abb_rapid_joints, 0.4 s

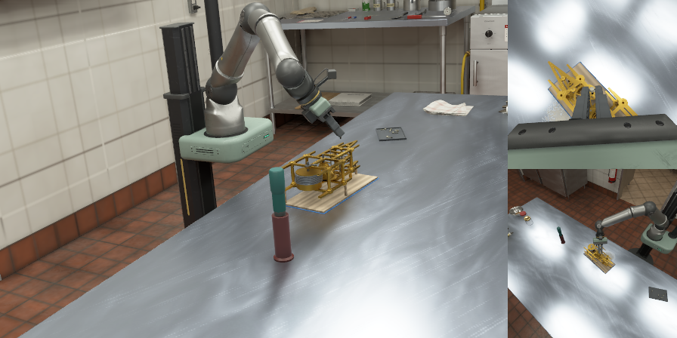R joints 24 42 -21 76 53 69 73, 623 -283 937, 42 39 -82, 69 -72 2, 8. Torso joints 430. Base. Camera 1361 -1894 1443, -51 80 -32, 85 51 -9
MoveAbsJ [24.0,41.7,-21.4,76.5,53.3,69.4,73.3], vmax, fine, tool0;
g_MoveTo 8.4;
Set_torso [429.8];
Set_base [0.0,0.0,0.0];

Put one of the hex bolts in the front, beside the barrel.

MoveAbsJ [33.4,46.3,-20.4,73.7,68.5,64.2,74.0], vmax, fine, tool0;
g_MoveTo 13.6;
